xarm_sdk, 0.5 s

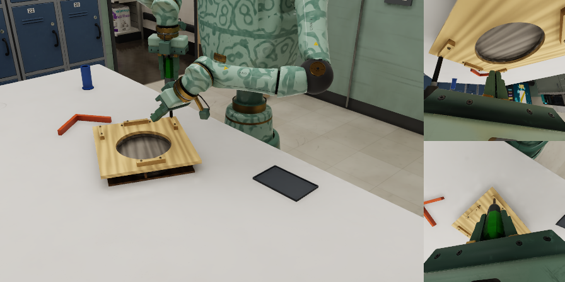R 344 -14 962, 0 -1 -100, -62 79 -1, 30. L 458 70 883, 33 -63 -71, 94 29 17, 1. Base. Camera 1092 1045 1402, -58 -67 -46, -75 66 0
right.set_servo_cartesian([344.5, -13.9, 962.1, -179.6, -0.2, -141.9])
right.set_gripper_position(233)
left.set_servo_cartesian([457.9, 69.8, 883.2, 166.3, 43.4, 97.9])
left.set_gripper_position(8)
base.move(0.0, 0.0, 0.0)

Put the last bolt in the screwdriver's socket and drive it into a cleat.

right.set_servo_cartesian([344.1, -13.1, 957.9, -179.6, -0.4, -142.0])
right.set_gripper_position(120)
left.set_servo_cartesian([466.2, 53.4, 885.3, 162.3, 44.4, 93.3])
left.set_gripper_position(3)
